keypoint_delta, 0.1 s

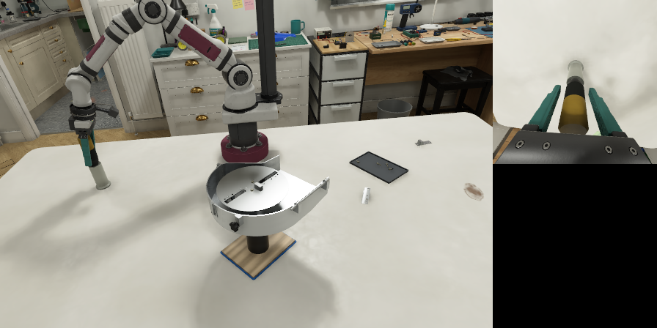R -537 498 849, -21 98 -4, 18 0 -98, 56. Camera 613, -5 56 83, 100 9 0

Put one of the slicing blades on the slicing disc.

R500499501
